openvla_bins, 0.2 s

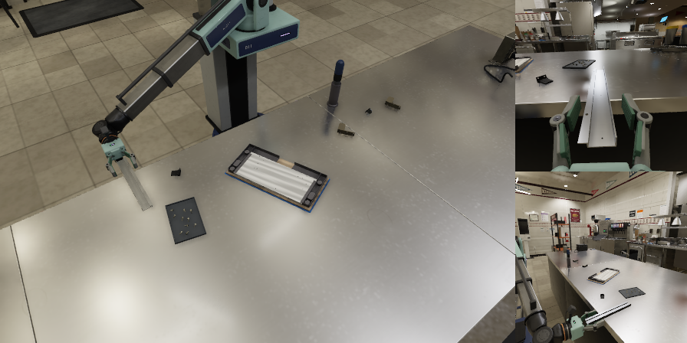R -469 -11 1195, 54 63 -55, -84 41 -36, 63. Base. Camera 1647, -1 -67 -74

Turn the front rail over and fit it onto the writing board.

128 119 117 141 119 128 166 128 128 128
